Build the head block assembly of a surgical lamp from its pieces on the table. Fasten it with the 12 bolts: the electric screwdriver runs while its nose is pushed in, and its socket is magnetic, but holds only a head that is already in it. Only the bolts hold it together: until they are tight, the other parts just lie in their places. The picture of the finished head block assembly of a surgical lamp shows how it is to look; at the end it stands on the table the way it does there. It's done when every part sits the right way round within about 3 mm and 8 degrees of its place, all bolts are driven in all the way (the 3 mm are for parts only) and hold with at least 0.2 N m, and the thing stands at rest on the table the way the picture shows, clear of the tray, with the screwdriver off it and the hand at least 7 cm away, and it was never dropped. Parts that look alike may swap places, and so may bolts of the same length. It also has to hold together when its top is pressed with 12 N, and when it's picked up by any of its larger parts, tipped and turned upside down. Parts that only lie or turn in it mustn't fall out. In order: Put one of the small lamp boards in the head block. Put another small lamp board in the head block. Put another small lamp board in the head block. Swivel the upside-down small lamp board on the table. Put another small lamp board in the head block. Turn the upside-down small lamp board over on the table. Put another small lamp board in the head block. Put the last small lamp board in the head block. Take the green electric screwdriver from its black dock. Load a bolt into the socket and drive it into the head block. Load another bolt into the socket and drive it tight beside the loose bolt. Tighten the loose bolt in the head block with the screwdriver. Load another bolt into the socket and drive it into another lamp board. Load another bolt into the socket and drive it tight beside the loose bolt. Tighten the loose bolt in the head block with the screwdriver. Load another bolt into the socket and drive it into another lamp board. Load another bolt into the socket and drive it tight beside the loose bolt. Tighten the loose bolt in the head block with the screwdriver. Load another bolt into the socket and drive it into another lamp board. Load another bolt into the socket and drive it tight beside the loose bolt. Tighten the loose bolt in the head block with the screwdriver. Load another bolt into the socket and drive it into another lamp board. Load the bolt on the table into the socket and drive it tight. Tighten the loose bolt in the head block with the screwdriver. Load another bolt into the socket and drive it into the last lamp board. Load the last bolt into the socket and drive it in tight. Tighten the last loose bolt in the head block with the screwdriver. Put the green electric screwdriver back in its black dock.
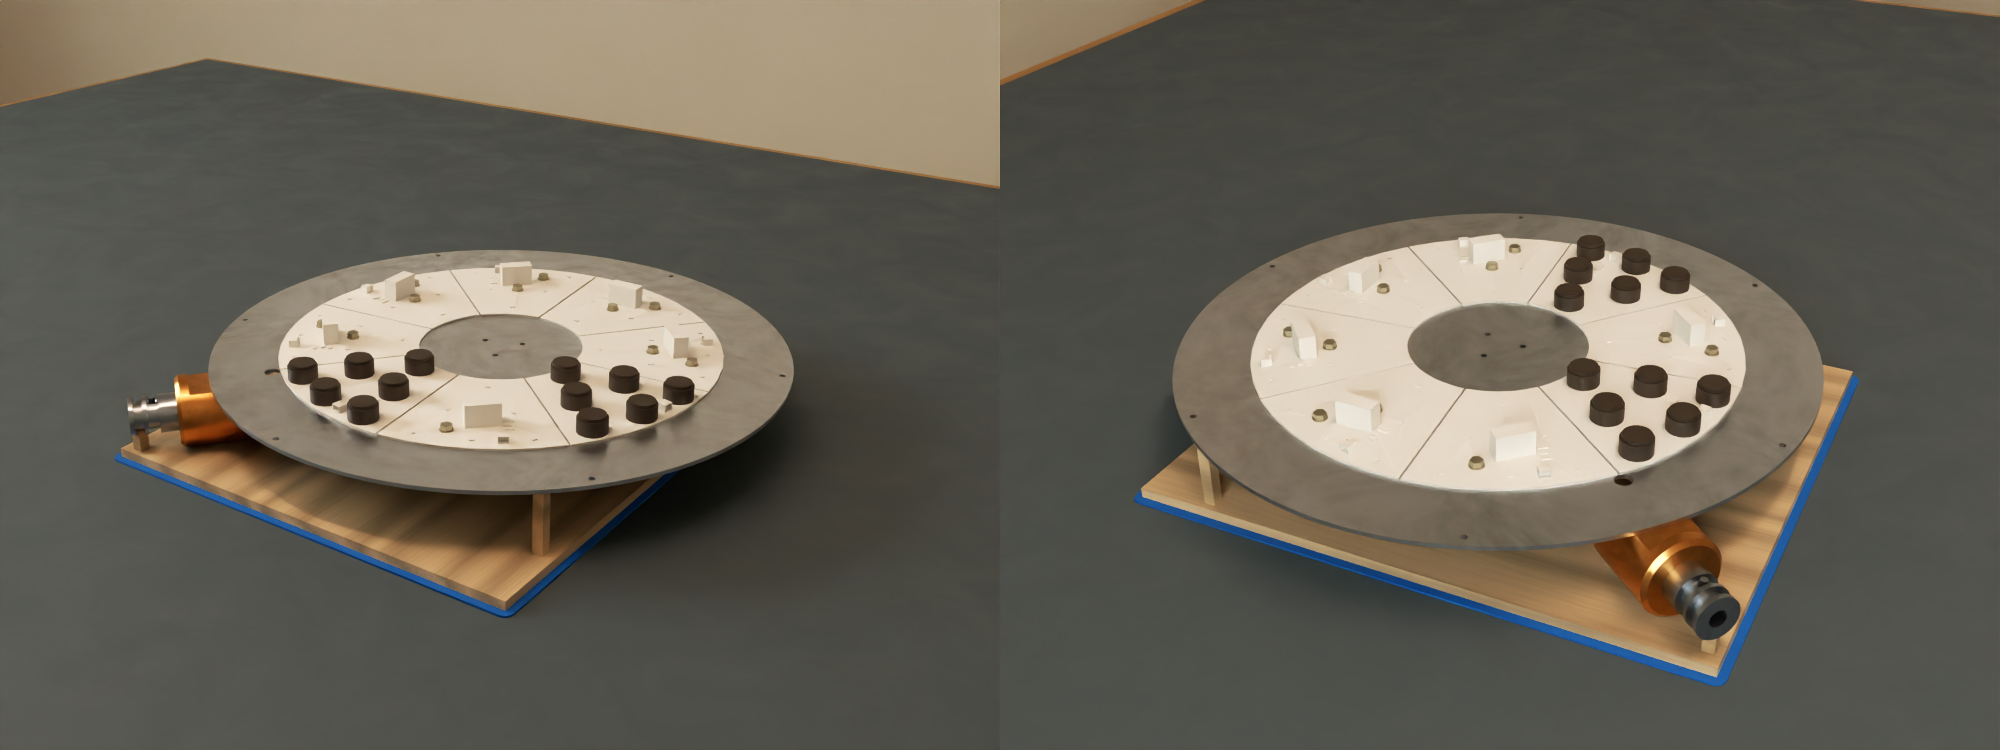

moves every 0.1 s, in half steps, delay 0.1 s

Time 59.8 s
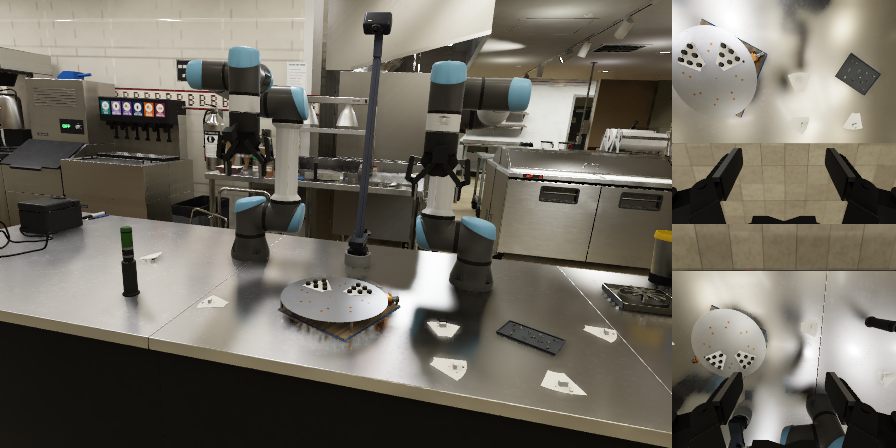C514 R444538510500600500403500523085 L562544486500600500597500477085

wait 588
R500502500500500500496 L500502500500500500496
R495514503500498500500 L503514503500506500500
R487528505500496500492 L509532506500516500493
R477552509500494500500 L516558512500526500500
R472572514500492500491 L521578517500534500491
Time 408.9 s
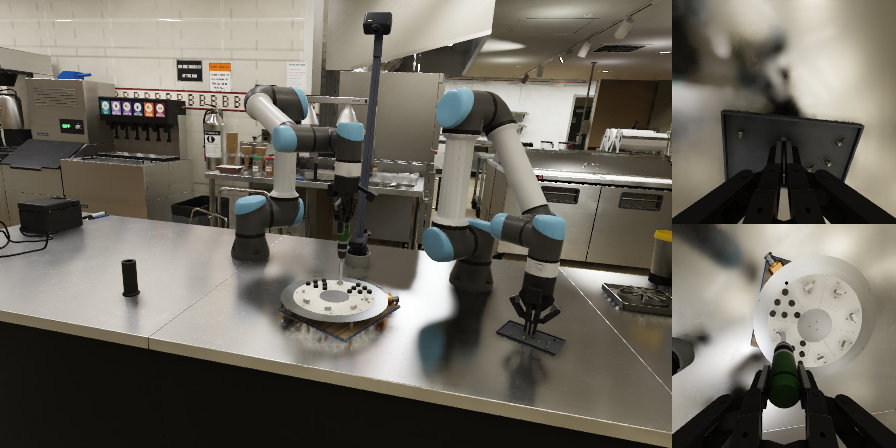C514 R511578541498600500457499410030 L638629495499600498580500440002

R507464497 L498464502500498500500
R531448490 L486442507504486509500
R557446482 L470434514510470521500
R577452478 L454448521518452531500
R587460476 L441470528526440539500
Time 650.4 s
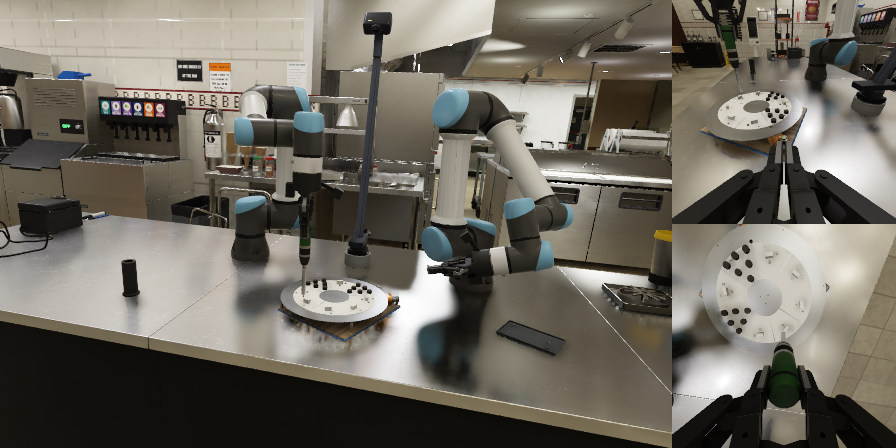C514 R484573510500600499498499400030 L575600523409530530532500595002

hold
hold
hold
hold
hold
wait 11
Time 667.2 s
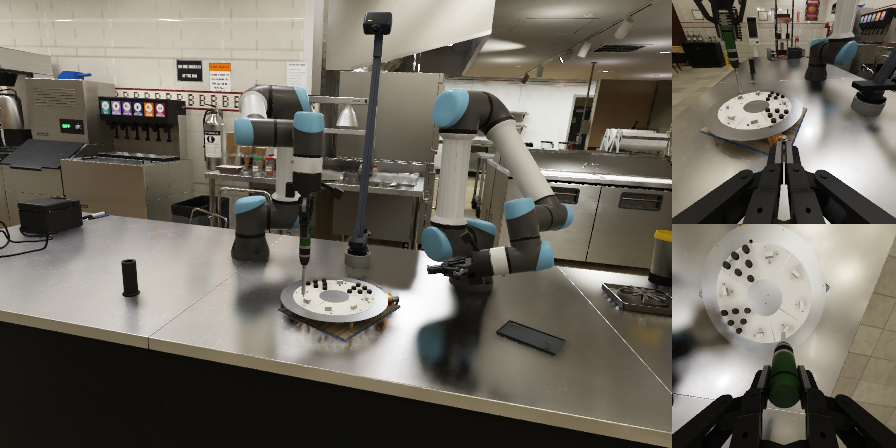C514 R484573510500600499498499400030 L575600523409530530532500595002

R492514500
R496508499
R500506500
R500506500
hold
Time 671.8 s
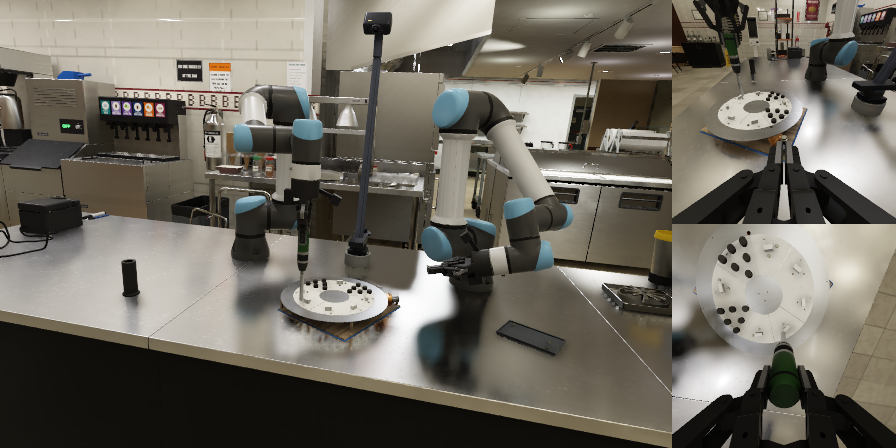C514 R483578511500600498498498400030 L575600523409530530532500595002

R497498495
R503500497
R504500499
hold
R500500502
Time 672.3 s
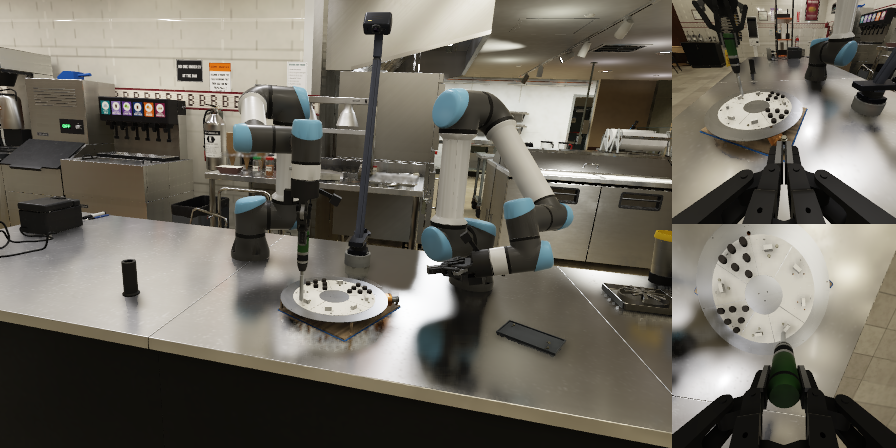C514 R483578510499600499498499400030 L575600523409530530532500595002

R498500502
R498500500
hold
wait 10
R500502498
R500506498
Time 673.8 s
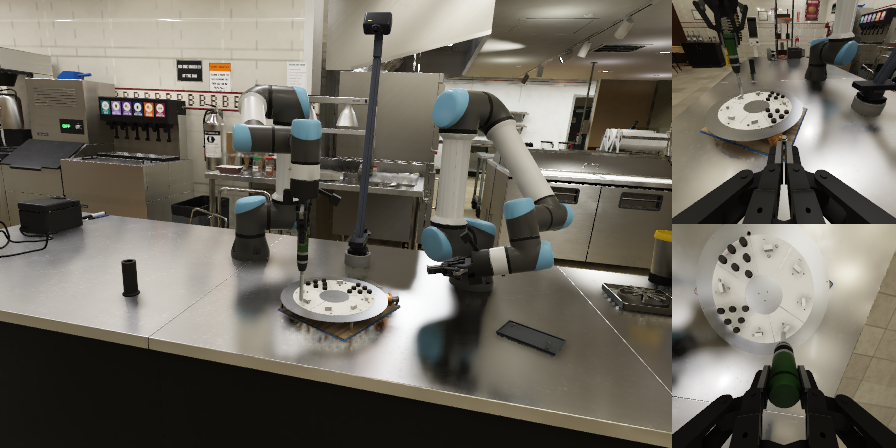C514 R483578510500600499498499400030 L575600523409530530532500595002

R500510500
R500510500
R500510500
R500510500
hold
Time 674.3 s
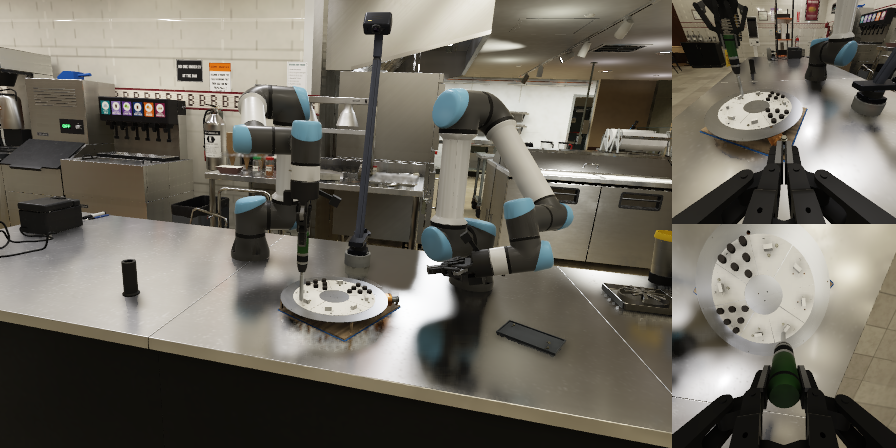C514 R483579510500600499498499400030 L575600523409530530532500595002

hold
hold
hold
R498508500
hold
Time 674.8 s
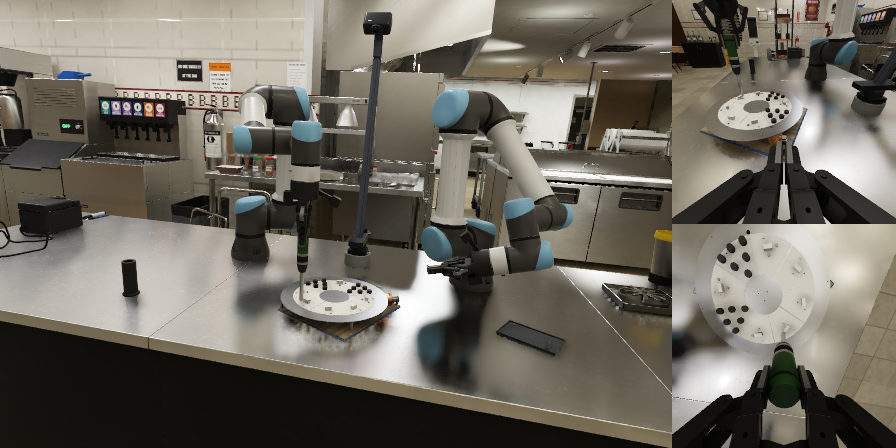C514 R483579510500600499498499400030 L575600523409530530532500595002

hold
R500510500
hold
R500508500
hold
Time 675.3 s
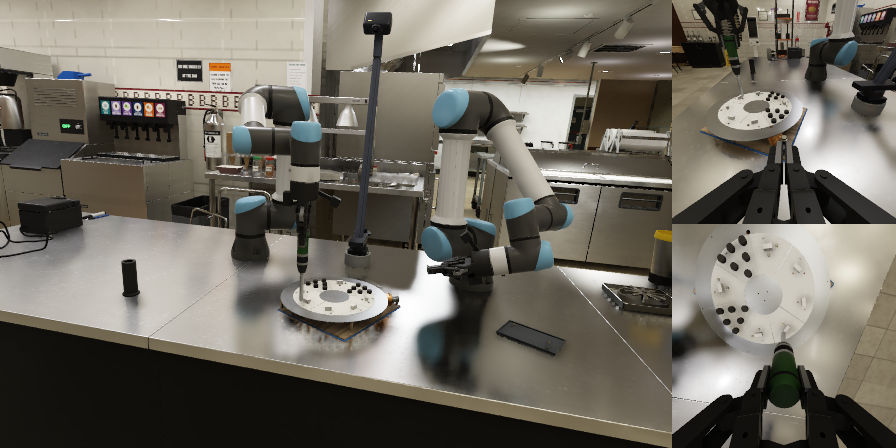C514 R483579510500600499498499400030 L575600523409530530532500595002

hold
hold
hold
hold
hold
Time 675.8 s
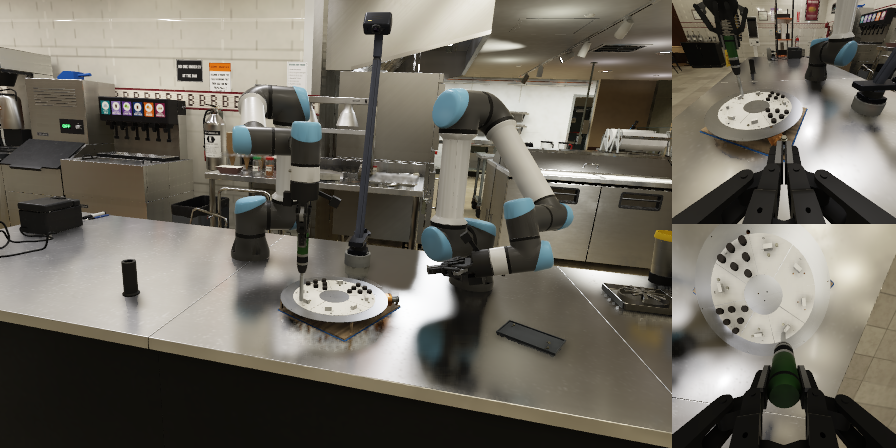C514 R483579510500600499498499400030 L575600523409530530532500595002

hold
hold
hold
hold
hold
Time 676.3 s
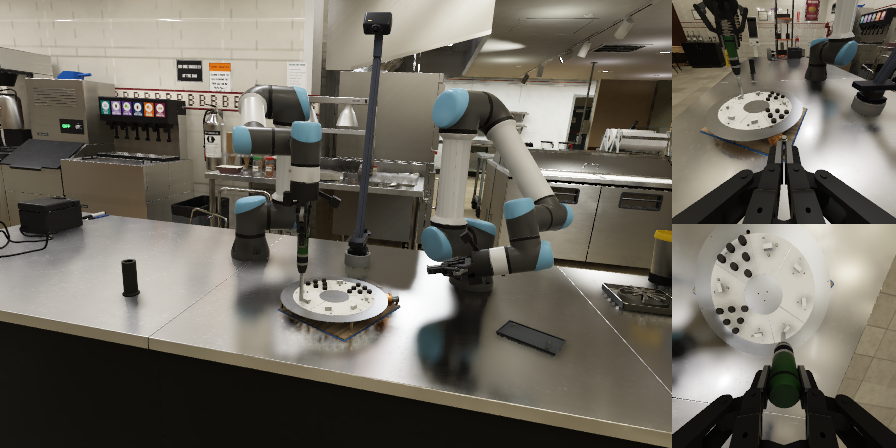C514 R483579510500600499498499400030 L575600523409530530532500595002

hold
R500508500
hold
hold
hold
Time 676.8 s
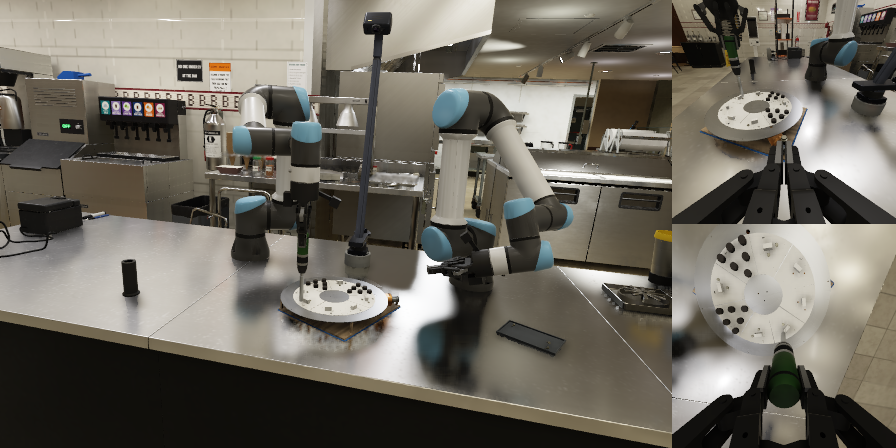C514 R483579510500600499498499400030 L575600523409530530532500595002

hold
R500508500
hold
R500508502
hold
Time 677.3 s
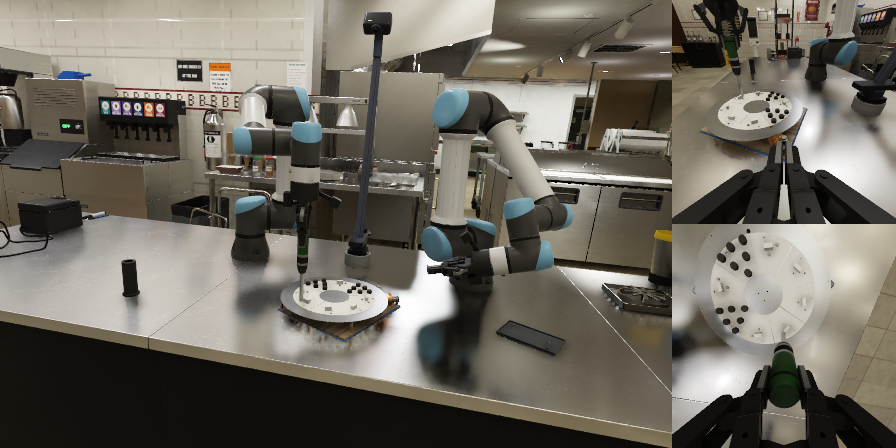C514 R483579510500600499498499400030 L575600523409530530532500595002

hold
hold
hold
hold
hold
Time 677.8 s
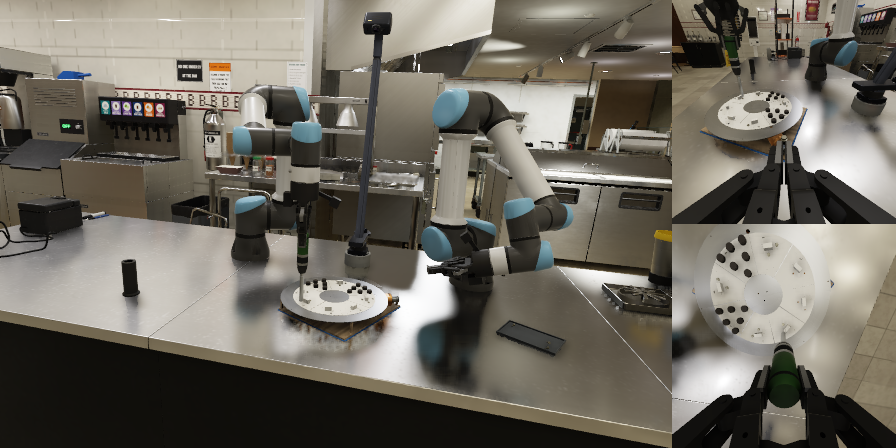C514 R483579510500600499498499400030 L575600523409530530532500595002

hold
hold
R500506500
R500492500
R502478500
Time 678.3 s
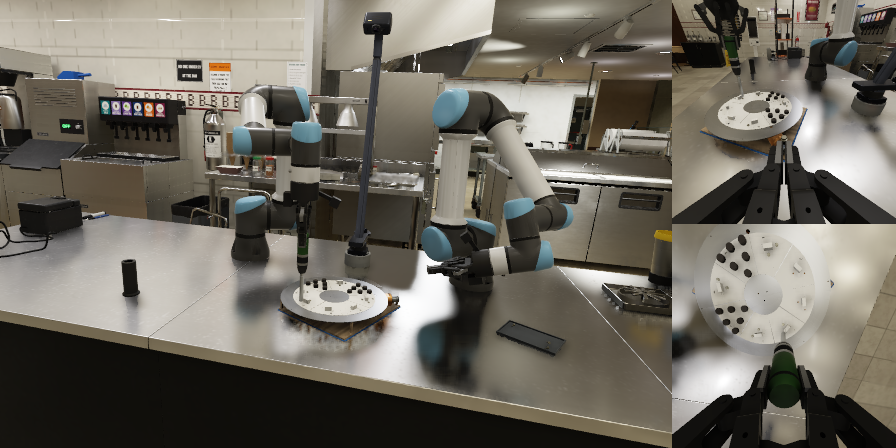C514 R483579510500600499498499400030 L575600523409530530532500595002

R512474501
R524474501
R529488500
R527500500
R516510500
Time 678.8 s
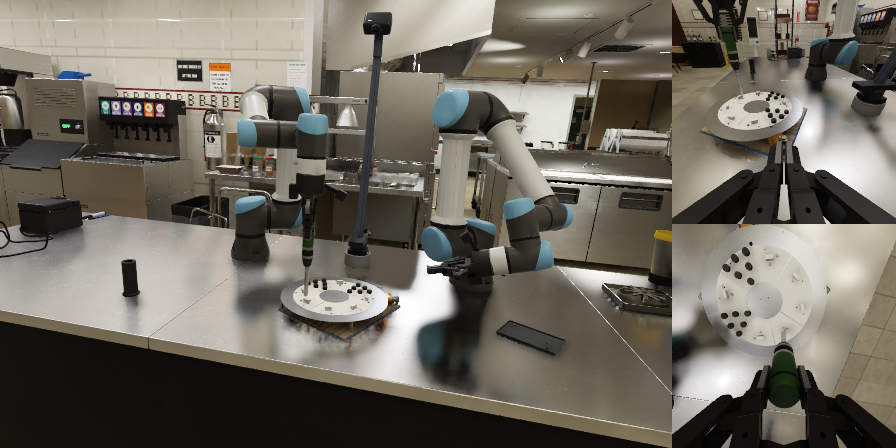C514 R487574510499600499498499400030 L575600523409530530532500595002

R504514499
R500516500
R500512500
R500508500
R498510500
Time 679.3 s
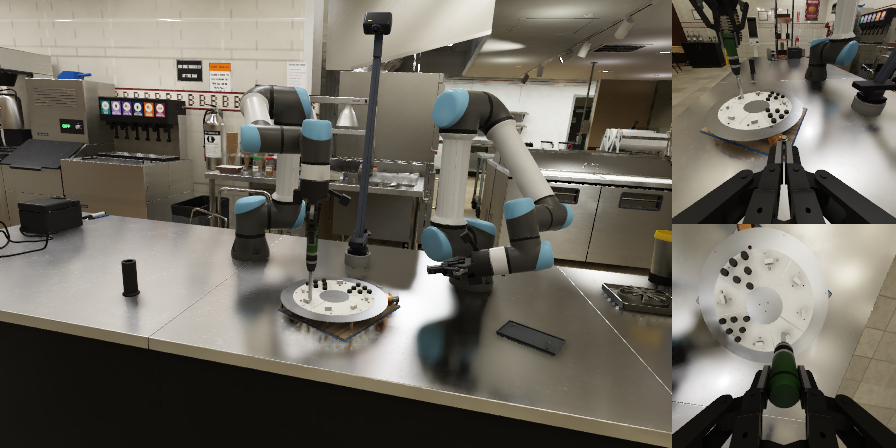C514 R489578510499600499498499400030 L575600523409530530532500595002

R498508500
R500510500
R500510500
R500510500
R498510500
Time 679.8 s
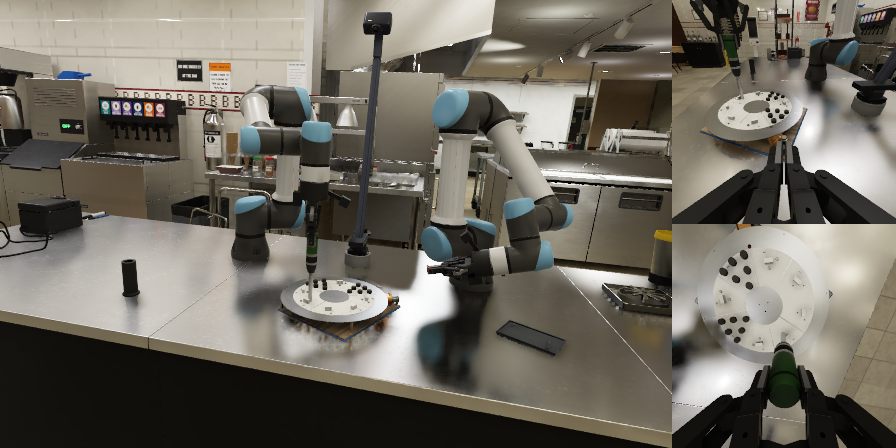C514 R489579510499600499498499400030 L575600523409530530532500595002

hold
hold
hold
hold
hold
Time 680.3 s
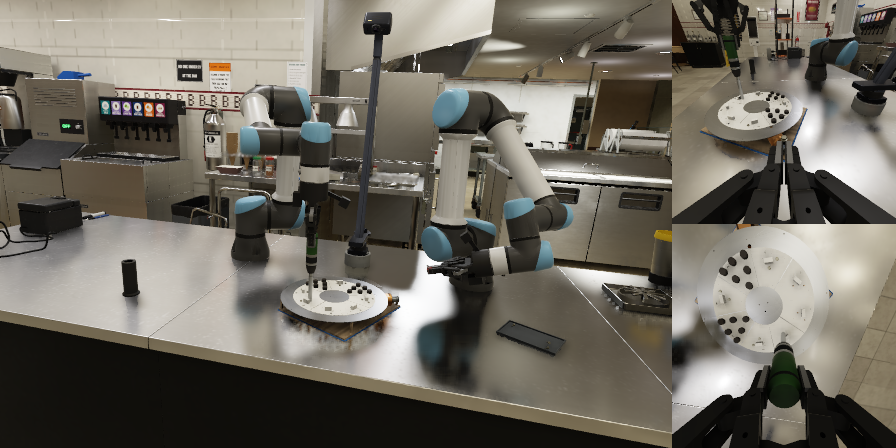C514 R489579510500600499498499400030 L575600523409530530532500595002

hold
hold
hold
hold
R500508500
